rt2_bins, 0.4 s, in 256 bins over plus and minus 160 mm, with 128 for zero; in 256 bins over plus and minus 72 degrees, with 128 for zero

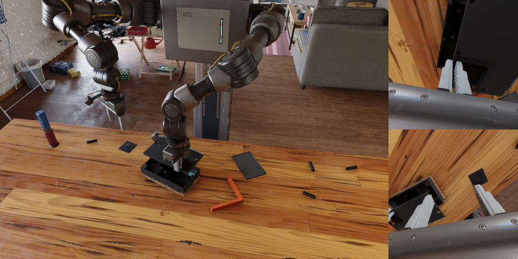R 460 -270 234, 0 0 -100, -50 -87 0, 76. L 523 0 114, 0 -1 -100, -96 28 0, 6. Base. Camera 1225 274 892, -75 -22 -62, -27 96 -2

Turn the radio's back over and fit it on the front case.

0 128 128 128 128 128 128 79 127 127 108 128 128 128 255 128 128 128
